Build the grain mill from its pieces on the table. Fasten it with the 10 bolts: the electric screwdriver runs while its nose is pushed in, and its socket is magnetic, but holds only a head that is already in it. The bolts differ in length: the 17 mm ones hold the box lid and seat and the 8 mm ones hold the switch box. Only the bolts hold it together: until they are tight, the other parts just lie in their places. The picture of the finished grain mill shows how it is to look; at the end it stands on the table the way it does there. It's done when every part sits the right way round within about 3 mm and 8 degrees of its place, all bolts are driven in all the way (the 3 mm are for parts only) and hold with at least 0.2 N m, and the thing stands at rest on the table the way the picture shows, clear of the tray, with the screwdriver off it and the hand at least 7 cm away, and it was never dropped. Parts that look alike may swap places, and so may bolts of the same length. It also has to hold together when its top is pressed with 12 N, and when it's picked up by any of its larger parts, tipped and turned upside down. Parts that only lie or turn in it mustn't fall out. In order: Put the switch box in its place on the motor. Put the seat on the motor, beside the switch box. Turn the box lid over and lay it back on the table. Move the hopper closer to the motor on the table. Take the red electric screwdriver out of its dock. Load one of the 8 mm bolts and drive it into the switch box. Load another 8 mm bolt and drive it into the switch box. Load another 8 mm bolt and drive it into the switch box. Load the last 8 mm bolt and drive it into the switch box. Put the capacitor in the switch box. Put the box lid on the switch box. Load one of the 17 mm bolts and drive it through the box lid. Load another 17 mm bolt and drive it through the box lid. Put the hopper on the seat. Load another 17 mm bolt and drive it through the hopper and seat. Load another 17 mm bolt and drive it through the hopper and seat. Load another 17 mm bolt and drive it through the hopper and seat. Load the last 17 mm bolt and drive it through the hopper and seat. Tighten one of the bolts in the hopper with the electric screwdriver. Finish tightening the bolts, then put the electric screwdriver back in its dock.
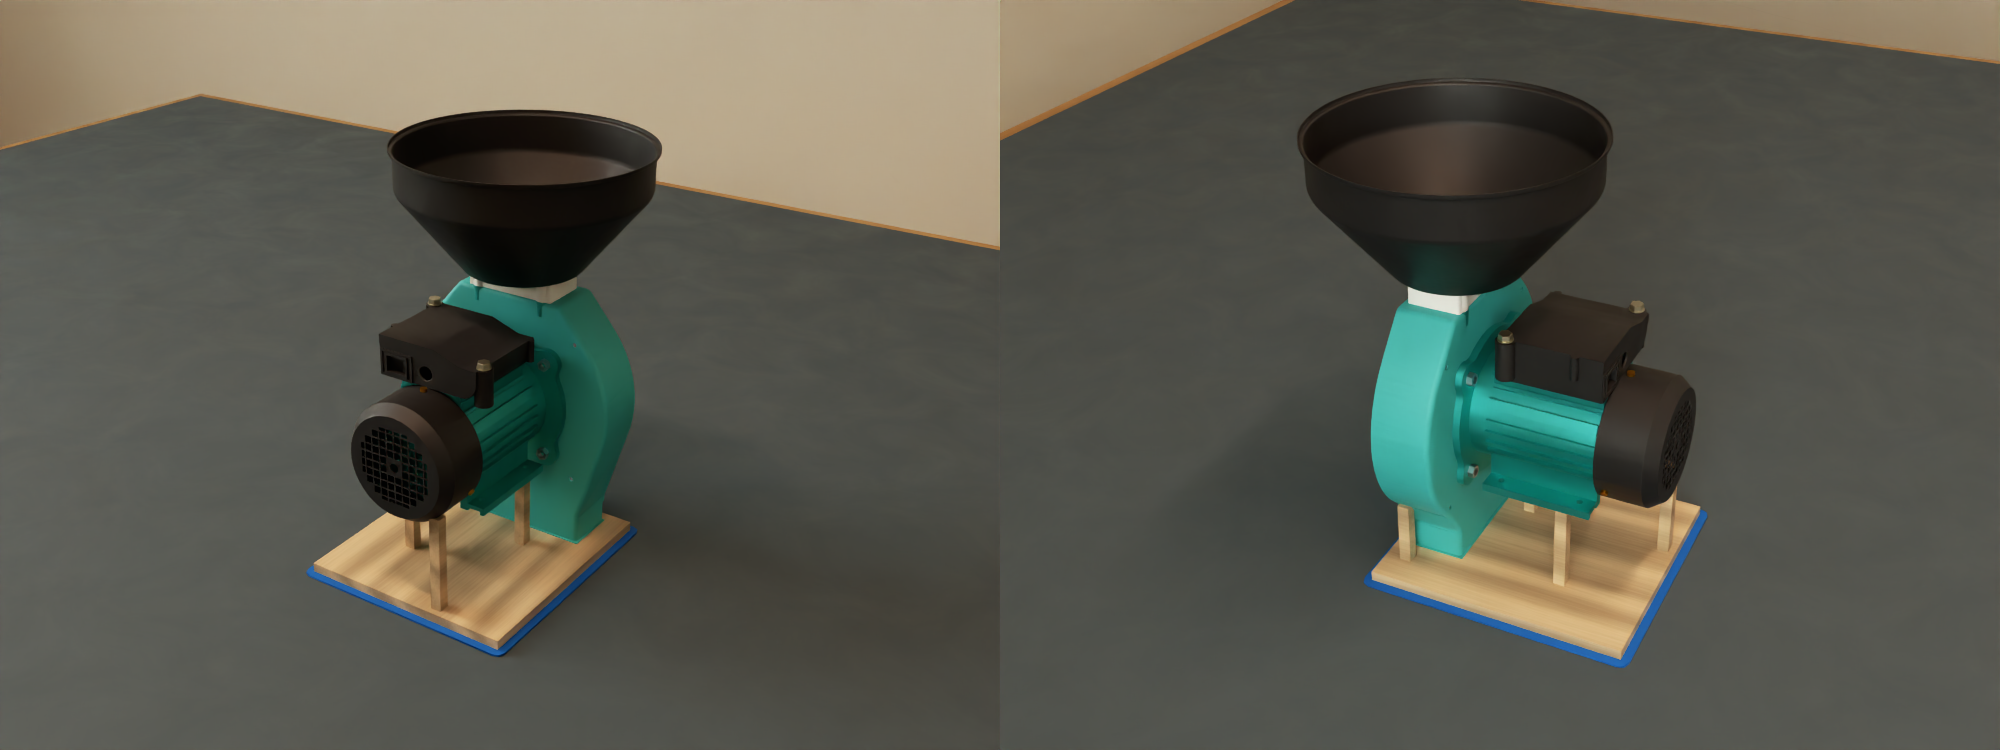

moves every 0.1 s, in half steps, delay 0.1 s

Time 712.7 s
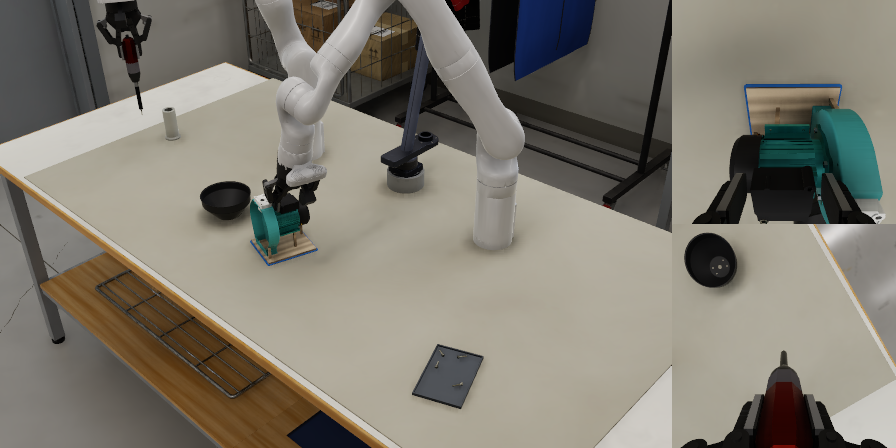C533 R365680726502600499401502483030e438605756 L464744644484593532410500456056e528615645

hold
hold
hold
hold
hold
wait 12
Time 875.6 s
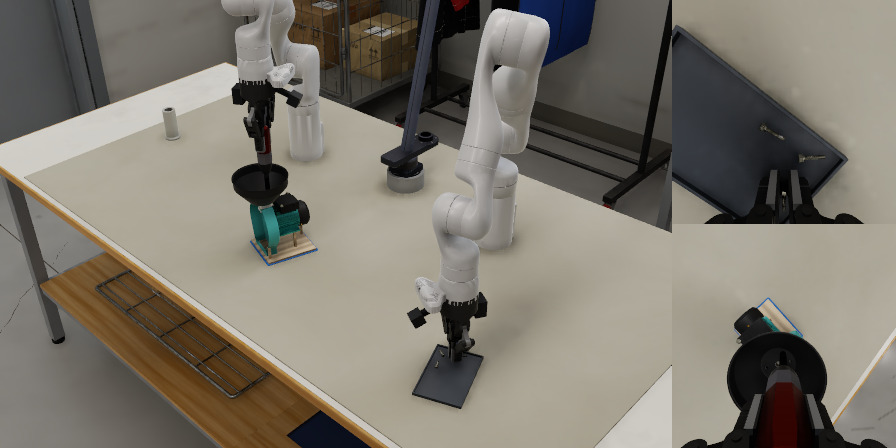C533 R452702641502600500472501404030e448613720 L547773544501600501477500597006e572626579

L501502499500500500497
hold
hold
hold
hold
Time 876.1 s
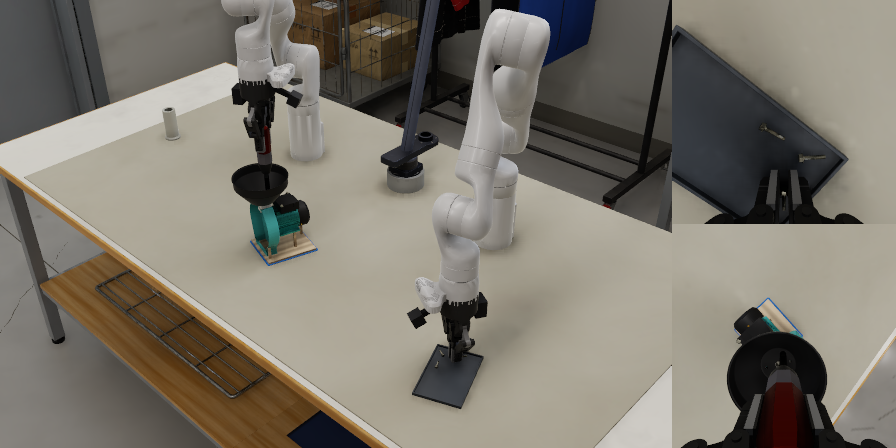C533 R452703641502600500472501404030e448613720 L547773544501600501477500597006e572626579

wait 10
R500508500
hold
R500510500
hold
hold
hold
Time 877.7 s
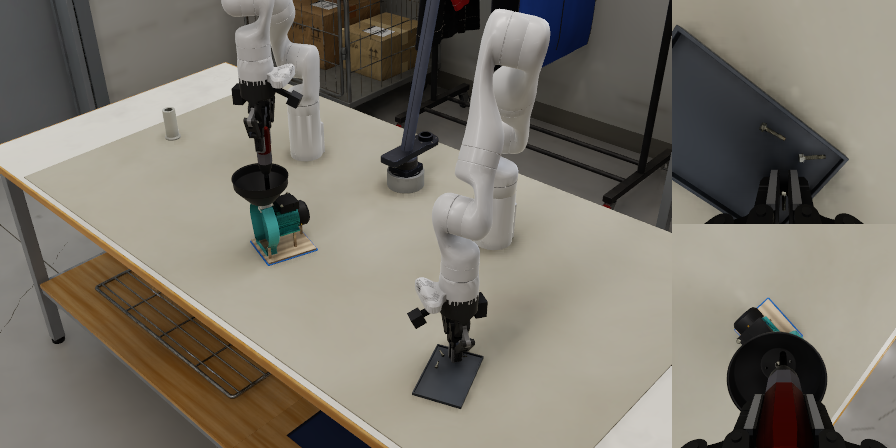C533 R452703641502600500472501404030e448613720 L547773544501600501477500597006e572626579

hold
hold
hold
hold
hold
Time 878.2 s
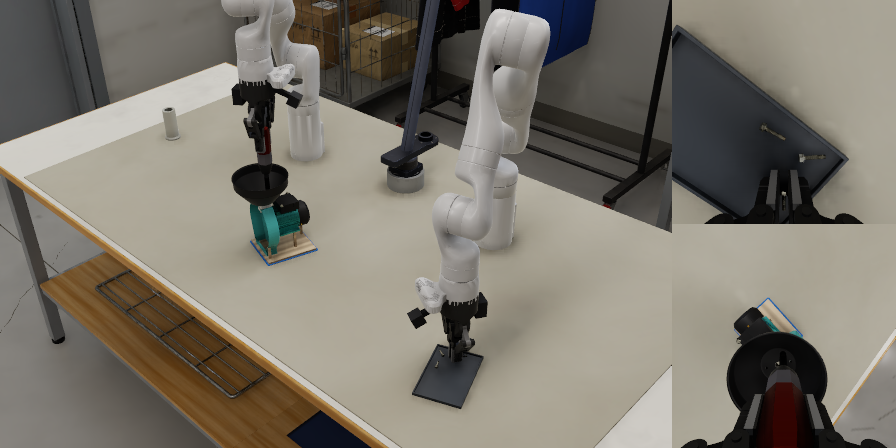C533 R452703641502600500472501404030e448613720 L547773544501600501477500597006e572626579

hold
hold
hold
R500508500
hold
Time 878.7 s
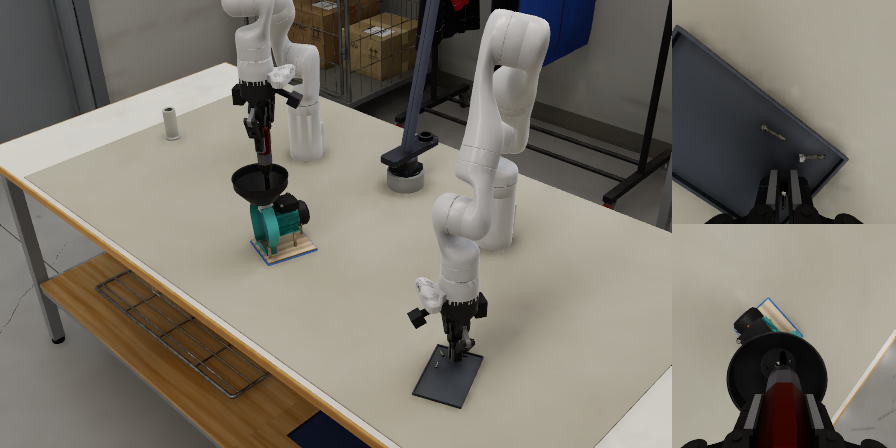C533 R452703641502600500472501404030e448613720 L547773544501600501477500597006e572626579

hold
hold
hold
hold
hold
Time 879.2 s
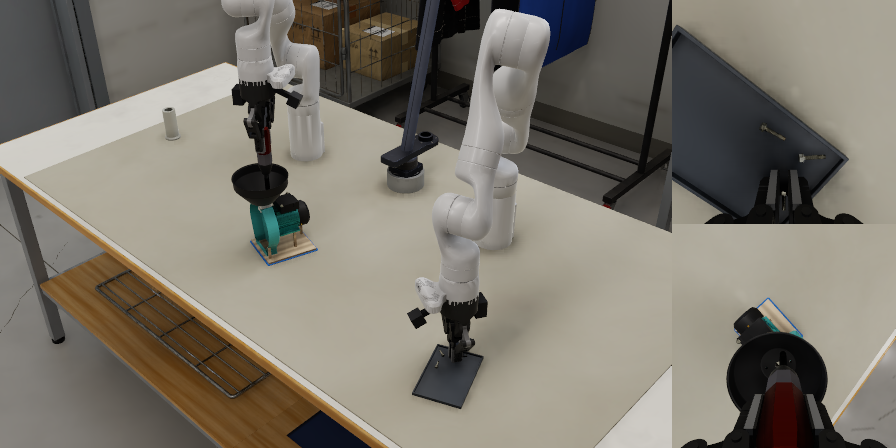C533 R452703641502600500472501404030e448613720 L547773544501600501477500597006e572626579

hold
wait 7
Re486504500
hold
hold
hold
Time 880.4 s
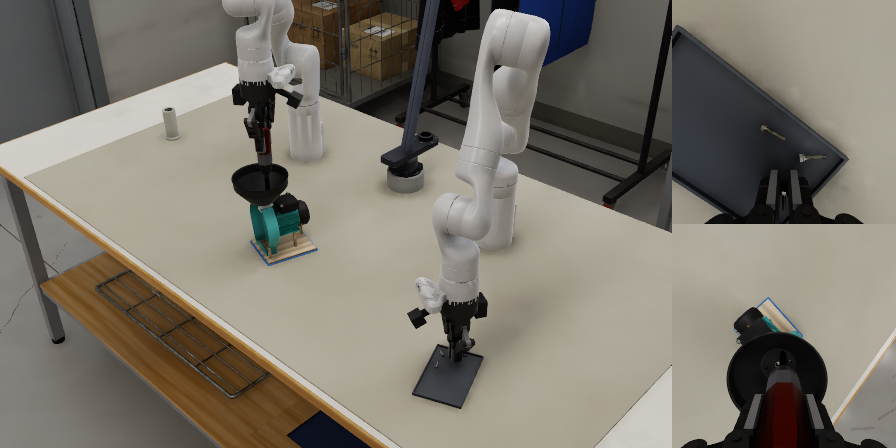C533 R452703641502600500472501404030e447613720 L547773544501600501477500597006e572626579

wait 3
L500500500
L500496500
L500490497
L497484492
L497486486
L496492485
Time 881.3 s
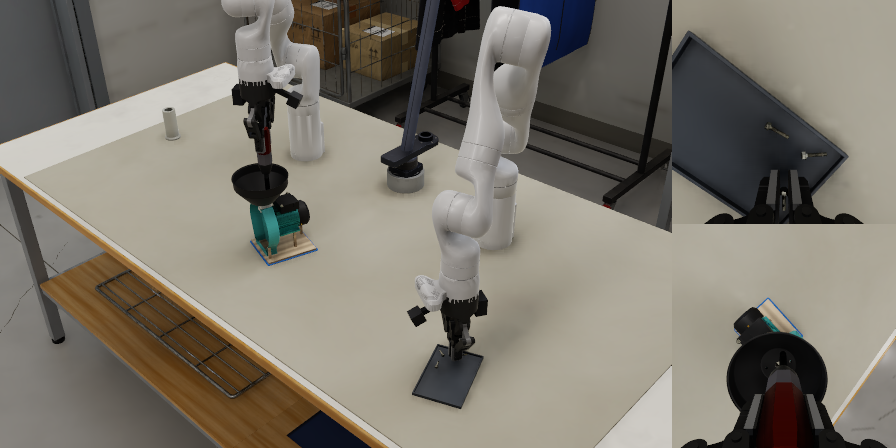C533 R452703641502600500472501404030e446613720 L547771542501600500477500597006e572625580

L496500485
L496508487
L500514494
L500512497
L500508500500500500506
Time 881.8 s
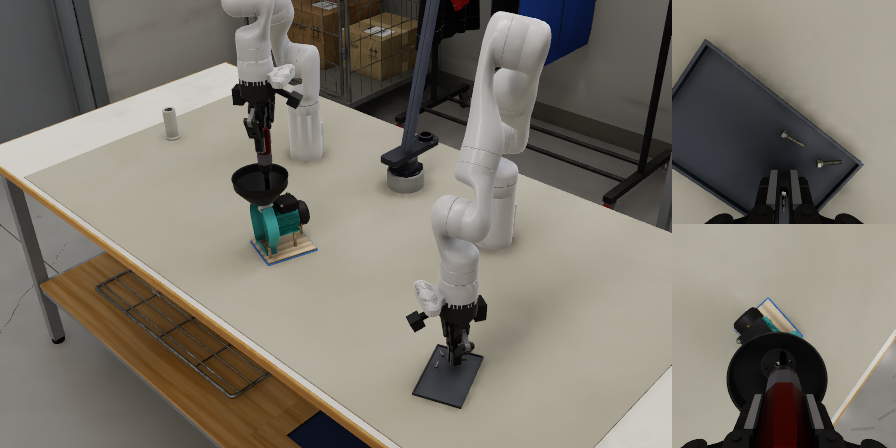C533 R452703641502600500472501404030e446613720 L546772540501600501477500597006e572627578

hold
L500502500
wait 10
R500506500
R500502500
R500494500
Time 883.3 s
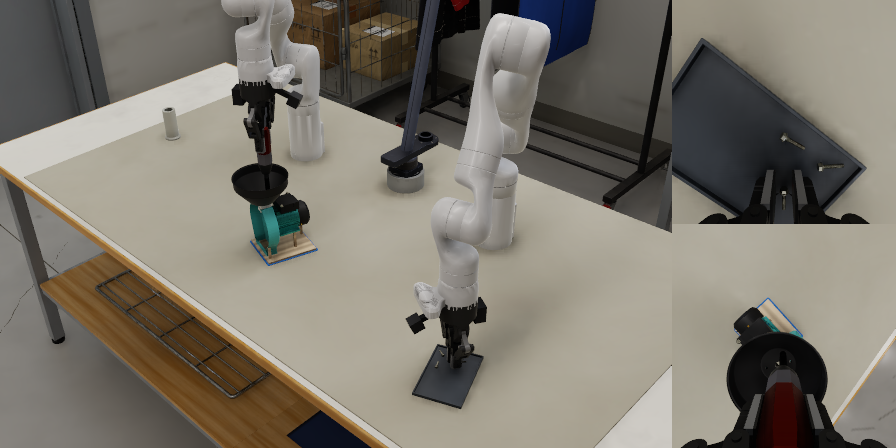C533 R452703641502600500472501404030e446613720 L546773540501600501477500597012e572627578

R500492500
R500488500
R500486500
hold
R500502500
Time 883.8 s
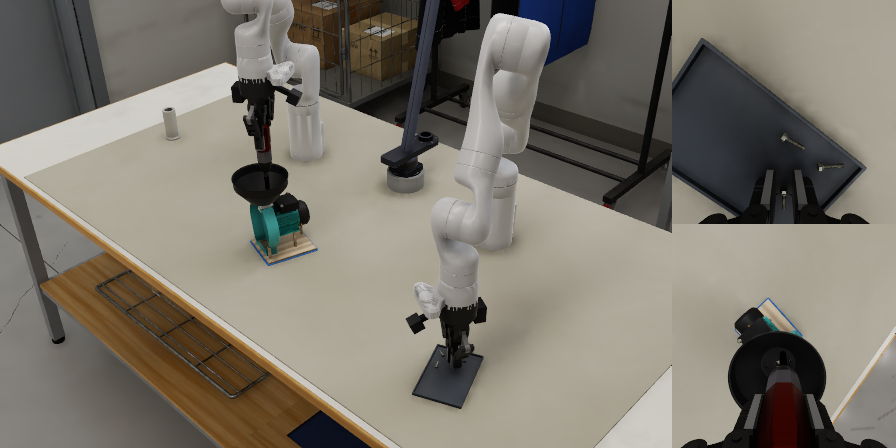C533 R452701641502600500472500404030e446613720 L546773540501600501477500597012e572627578

R500510500
R500512500
R500512500
R500510500
R500512500
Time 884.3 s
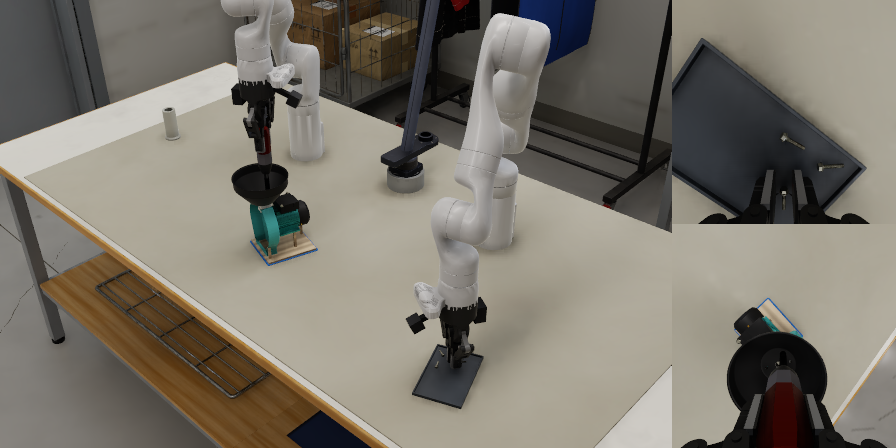C533 R452703641502600500472501404030e446613720 L546773540501600501477500597012e572627578

R500512500
R499512501
hold
hold
R500510500
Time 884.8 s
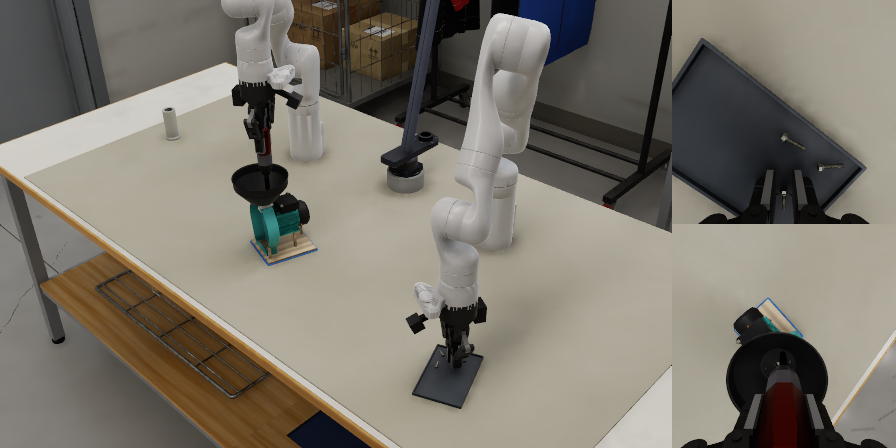C533 R452703642502600500472501404030e446613720 L546773540501600501477500597012e572627578

hold
hold
hold
hold
hold
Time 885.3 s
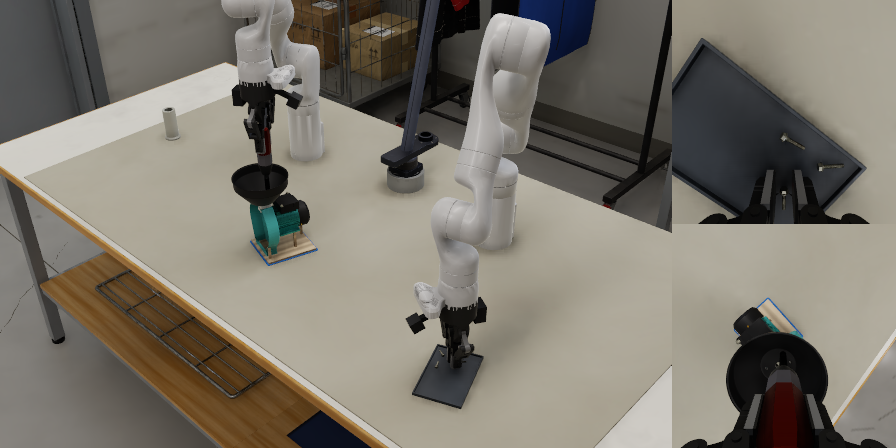C533 R452703642502600500472501404030e446613720 L546773540501600501477500597012e572627578

R500510500
hold
hold
hold
hold
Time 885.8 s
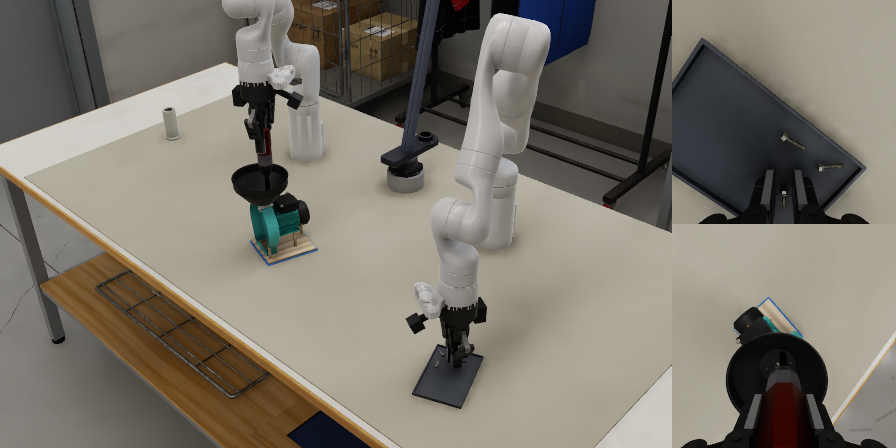C533 R452703641502600500474501404030e446613720 L546773540501600501477500597012e572627578

hold
hold
hold
hold
R499512499
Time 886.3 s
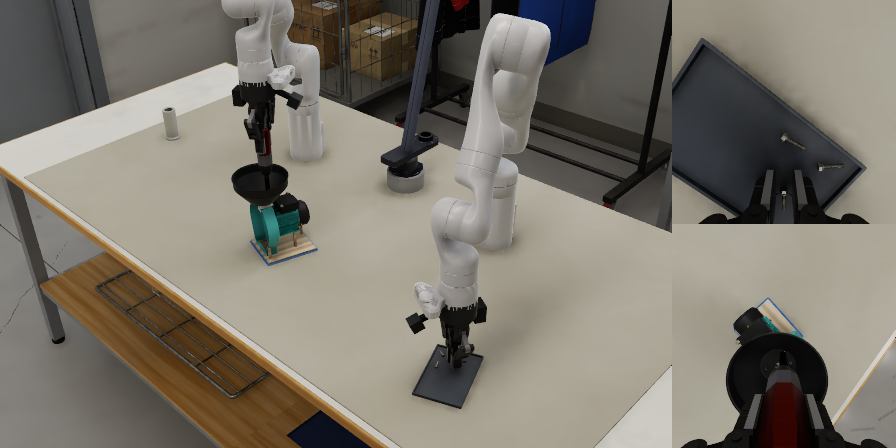C533 R452703642502600500472501404030e446613720 L546773540501600501477500597012e572627578

hold
hold
R499510501
hold
hold
